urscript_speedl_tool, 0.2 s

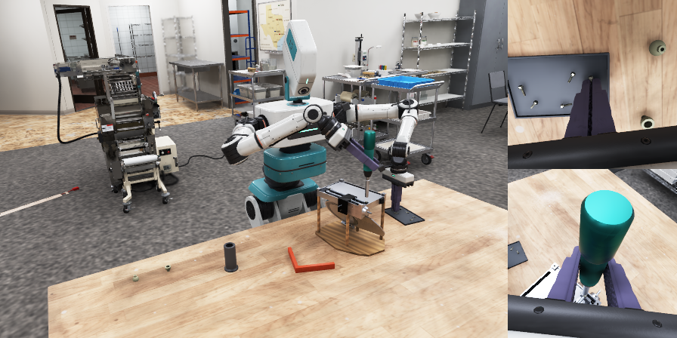R 371 444 1219, 73 64 -24, -31 0 -95, 30. L 562 752 1516, 0 100 1, -42 0 91, 2. Base. Camera 768, -2 34 94, 100 5 0

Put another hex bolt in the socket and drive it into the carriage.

speedl(in_tool([0.010, -0.001, -0.008, 0.00, 0.00, 0.00]), a=5) # right
rq_move(255) # right
speedl(in_tool([0.000, 0.000, 0.000, 0.00, 0.00, 0.00]), a=5) # left
rq_move(254) # left
set_base([0.000, 0.000, 0.00])
